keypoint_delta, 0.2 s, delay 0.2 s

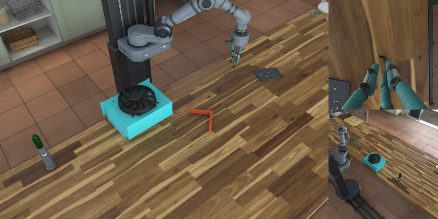R 405 1156 1511, 0 100 0, -93 0 36, 20. Base. Camera 1205, -3 72 69, 100 4 0

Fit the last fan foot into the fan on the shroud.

R498503496
